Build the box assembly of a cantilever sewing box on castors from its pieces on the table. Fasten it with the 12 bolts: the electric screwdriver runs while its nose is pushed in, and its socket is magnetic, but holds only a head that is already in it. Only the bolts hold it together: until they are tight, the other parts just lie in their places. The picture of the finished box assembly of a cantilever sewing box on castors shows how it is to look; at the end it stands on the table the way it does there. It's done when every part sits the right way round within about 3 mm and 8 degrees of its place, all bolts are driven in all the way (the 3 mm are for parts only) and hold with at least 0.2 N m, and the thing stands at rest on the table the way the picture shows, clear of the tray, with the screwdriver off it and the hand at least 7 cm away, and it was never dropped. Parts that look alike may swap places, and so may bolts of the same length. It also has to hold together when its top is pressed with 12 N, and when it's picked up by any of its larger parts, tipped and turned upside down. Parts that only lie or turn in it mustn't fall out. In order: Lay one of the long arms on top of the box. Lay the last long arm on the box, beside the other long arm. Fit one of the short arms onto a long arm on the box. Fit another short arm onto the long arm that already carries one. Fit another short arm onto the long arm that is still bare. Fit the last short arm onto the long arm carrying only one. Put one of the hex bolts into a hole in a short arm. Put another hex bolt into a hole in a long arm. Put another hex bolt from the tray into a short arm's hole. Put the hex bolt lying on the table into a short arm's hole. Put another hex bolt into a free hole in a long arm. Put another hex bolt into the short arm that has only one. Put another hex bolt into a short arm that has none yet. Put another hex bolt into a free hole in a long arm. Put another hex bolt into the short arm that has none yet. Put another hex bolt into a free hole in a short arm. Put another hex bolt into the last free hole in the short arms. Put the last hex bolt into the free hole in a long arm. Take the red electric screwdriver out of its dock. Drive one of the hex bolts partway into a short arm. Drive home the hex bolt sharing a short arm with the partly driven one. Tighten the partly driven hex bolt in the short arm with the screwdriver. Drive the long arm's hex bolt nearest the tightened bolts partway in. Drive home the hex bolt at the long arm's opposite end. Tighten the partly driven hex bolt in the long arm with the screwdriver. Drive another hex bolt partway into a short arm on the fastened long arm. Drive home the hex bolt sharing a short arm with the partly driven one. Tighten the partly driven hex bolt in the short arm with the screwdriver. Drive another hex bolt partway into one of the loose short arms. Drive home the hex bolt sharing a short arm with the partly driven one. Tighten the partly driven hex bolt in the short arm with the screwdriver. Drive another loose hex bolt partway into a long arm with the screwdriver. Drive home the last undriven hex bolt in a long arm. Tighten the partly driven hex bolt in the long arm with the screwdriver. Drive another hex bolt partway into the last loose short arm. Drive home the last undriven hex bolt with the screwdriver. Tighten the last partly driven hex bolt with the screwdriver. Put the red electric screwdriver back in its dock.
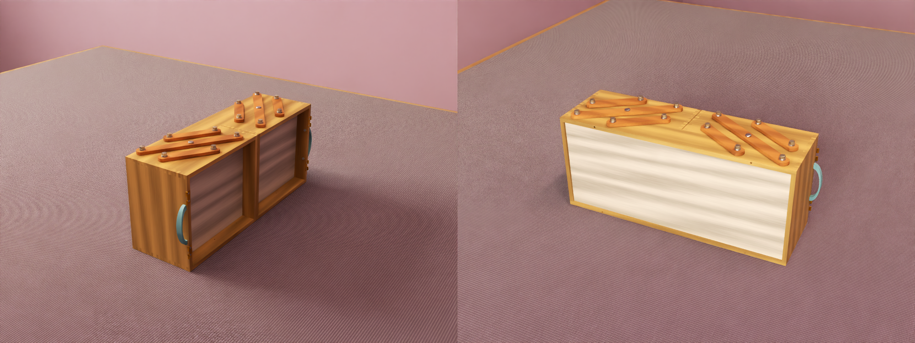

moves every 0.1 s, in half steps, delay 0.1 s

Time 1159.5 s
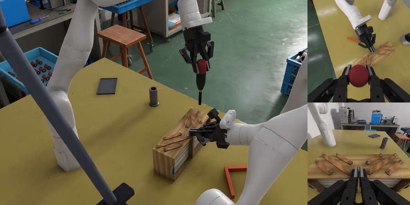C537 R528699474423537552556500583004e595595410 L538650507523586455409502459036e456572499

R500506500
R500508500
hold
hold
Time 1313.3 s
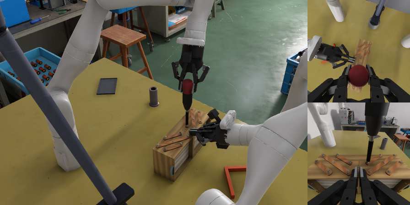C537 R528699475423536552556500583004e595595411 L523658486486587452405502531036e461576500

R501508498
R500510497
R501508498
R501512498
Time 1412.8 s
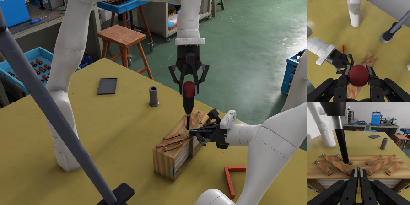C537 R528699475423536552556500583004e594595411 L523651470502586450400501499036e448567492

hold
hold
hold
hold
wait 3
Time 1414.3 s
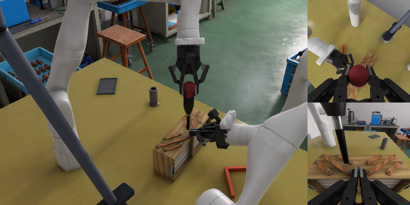C537 R528699475423536552556500583004e594595411 L523651470502586450400501499036e448567492

hold
hold
hold
hold
hold
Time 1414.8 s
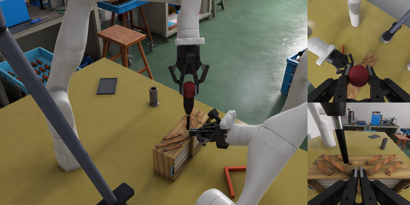C537 R528699475423536552556500583004e594595411 L523651470502586450400501499036e448567492

hold
hold
R501508498
hold
R501510498
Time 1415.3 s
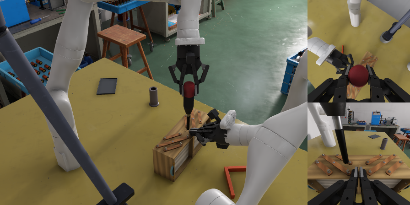C537 R528699475423536552556500583003e594595411 L523651470502586450400501499036e448567492

hold
hold
R501508498
hold
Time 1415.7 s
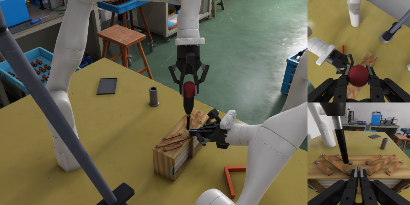C537 R528699475423536552556500583004e594595411 L523651470502586450400501499036e448567492

hold
R500510497
hold
hold
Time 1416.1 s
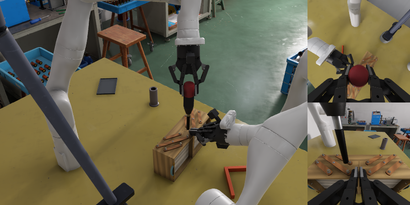C537 R528699475423536552556500583004e594595411 L523651470502586450400501499036e448567492

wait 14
L500498500500498500500
L502498501500492500500
L502498501500484500500
L500500500500476500500
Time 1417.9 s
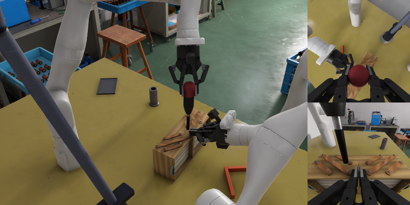C537 R528699475423536552556500583004e594595411 L523651470503586450400501497036e447567492

L498500499500470500500
L500500500501464498500
L500500500501464498500
L500500500500470500500
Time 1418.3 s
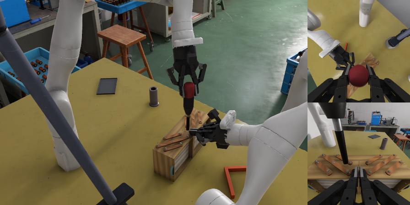C537 R528699475423536552556500583004e594595411 L524651470513586451403501476036e440564489

L500498500500478500500
L502498501500486500500
L500498500500492500500
hold
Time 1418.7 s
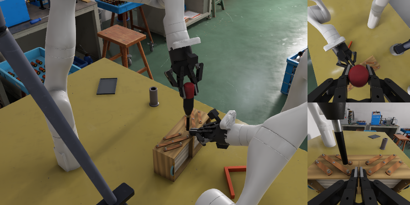C537 R528699475423536552556500583004e594595411 L524651470521586454408501460036e434562486

hold
hold
hold
hold
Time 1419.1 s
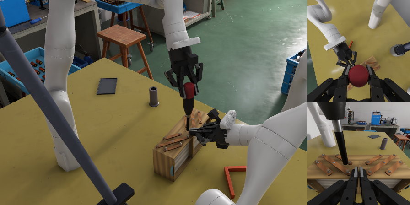C537 R528699475423536552556500583004e594595411 L524651470522586455409501459036e434562486

hold
hold
R501508498
R501510498
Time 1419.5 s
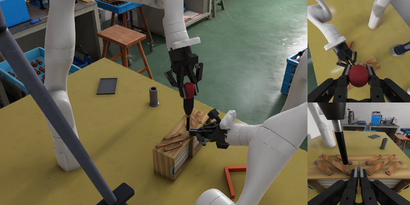C537 R528699475423536552556500583004e594595411 L524651470522586455409501459036e434562486

hold
hold
hold
R500510497
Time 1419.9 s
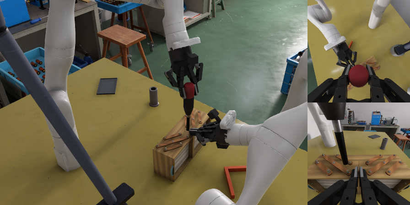C537 R528699475423536552556500583004e594595411 L524651470522586455409501459036e434562486

hold
R501508498
hold
R500510497
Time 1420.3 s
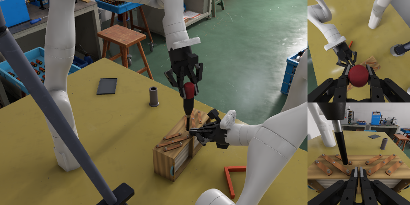C537 R528699475423536552556500583003e594595411 L524651470522586455409501459036e434562486

hold
hold
hold
hold
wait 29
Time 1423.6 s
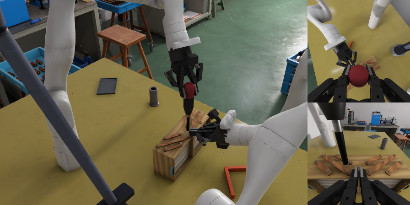C537 R528699475423536552556500583004e594595411 L524651470522586455409501459036e434562486

hold
L500502500
L500508500
L499512502
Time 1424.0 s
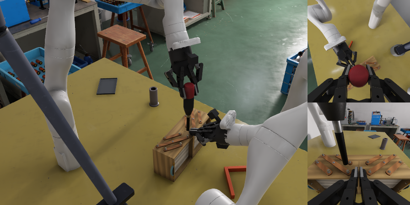C537 R528699475423536552556500583004e594595411 L524652470522586455409501459036e434562486

L499512502
L499512502
L500512500
L500512500
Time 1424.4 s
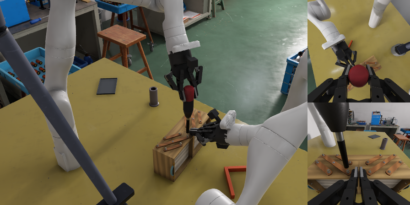C537 R528699475423536552556500583004e594595411 L523655471522586454409501459036e435562486

L500512500
L499514502
L499512502
L499508502
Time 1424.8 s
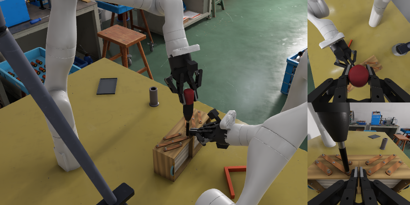C537 R528699475423536552556500583004e594595411 L523658471522586455409501459036e436562487

hold
hold
hold
hold
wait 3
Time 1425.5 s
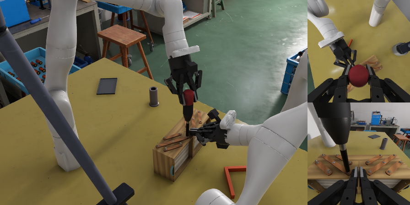C537 R528699475423536552556500583004e594595411 L523659471522586455409501459036e436562487

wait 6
L500504500
L500510500
L500512500
hold
hold
hold
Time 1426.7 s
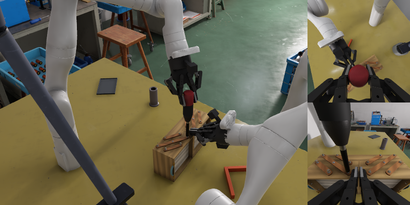C537 R528699475423536552556500583004e594595411 L523659471522586455409501459036e436562487

hold
hold
hold
hold
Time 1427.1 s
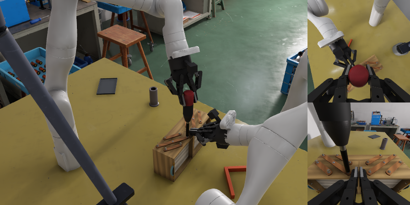C537 R528699475423536552556500583004e594595411 L523659471522586455409501459036e436562487

hold
hold
hold
L499508502
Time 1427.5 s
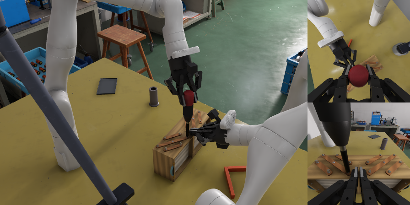C537 R528699475423536552556500583004e594595411 L523659471522586455409501459036e436562487

hold
hold
hold
hold
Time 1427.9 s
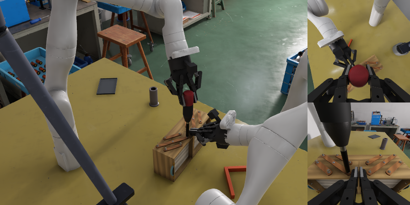C537 R528699475423536552556500583004e594595411 L523660471522586454409501459036e436562487

hold
hold
hold
hold
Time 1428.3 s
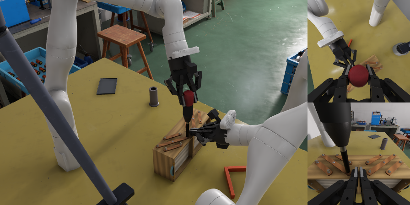C537 R528699475423536552556500583004e594595411 L523660471522586454409501459036e436562487

hold
hold
L500504503
L500500503
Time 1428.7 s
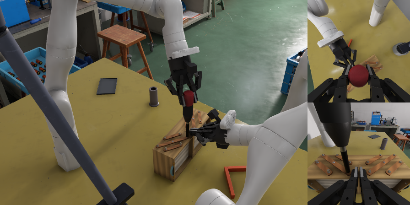C537 R528699475423536552556500583004e594595411 L523660471522586454409501459036e436562487

L500496503
L500498500
L500498500
hold
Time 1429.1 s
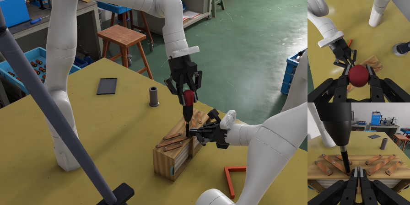C537 R528699475423536552556500583004e594595411 L523659471522586454409501459036e436562487

hold
hold
hold
hold
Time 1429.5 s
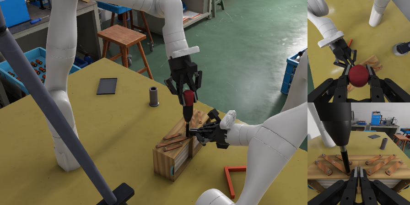C537 R528699475423536552556500583004e594595411 L523659471522586454409501459036e436562487

hold
R501508498 L500502500
R500512497
L500504500
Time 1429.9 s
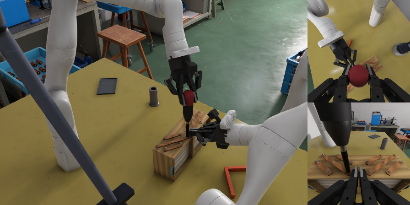C537 R528699475423536552556500583004e594595411 L523659471522586454409501459036e436562487

R500510497 L500506500
L500508500
R501508498 L499510502
R500510497
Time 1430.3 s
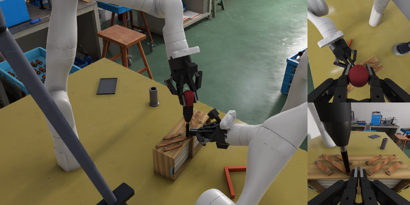C537 R528699475423536552556500583004e594595411 L523660471522586454409501459036e436562487

L500508500
L500510500
hold
L499510502
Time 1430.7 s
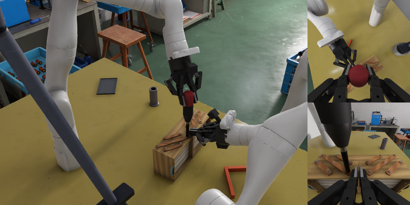C537 R528699475423536552556500583004e594595411 L523660471522586454409501459036e436562487

L499510502
hold
hold
hold
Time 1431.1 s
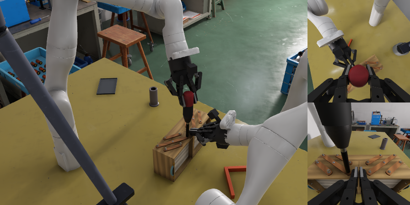C537 R528699475423536552556500583003e594595411 L523660471522586454409501459036e436562487

hold
hold
hold
hold
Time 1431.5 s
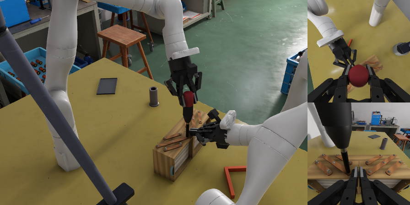C537 R528699475423536552556500583004e594595411 L523660471522586454409501459036e436562487

hold
L500508500
hold
hold
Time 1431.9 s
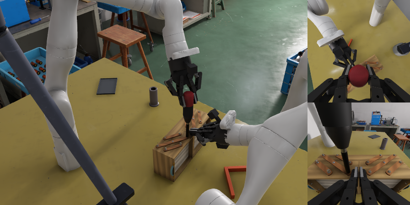C537 R528699475423536552556500583004e594595411 L523661471522586454409501458036e436562487

R501508498
R500510497 L500504500
L500498500
L500494500
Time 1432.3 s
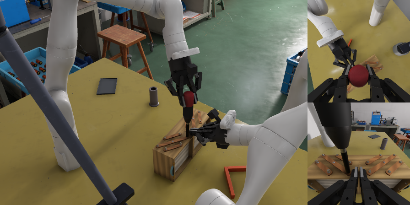C537 R528699475423536552556500583004e594595411 L523660471522586454409501458036e437562487

hold
hold
hold
hold
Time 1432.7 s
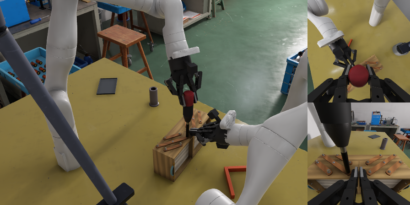C537 R528699475423536552556500583004e594595411 L523660471522586454409501459036e436562487

R501508498
hold
hold
hold
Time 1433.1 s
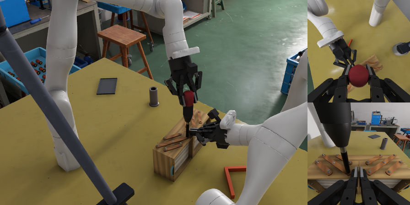C537 R528699475423536552556500583003e594595411 L523660471522586454409501459036e436562487

R501506498
L500496503
R500510497 L499492502
L499484502
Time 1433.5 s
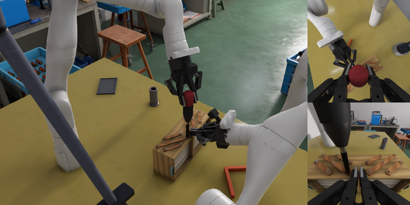C537 R528699475423536552556500583004e594595411 L523660471522586454409501459036e436562487

L498474499
L492472497
L483478492
L471480488
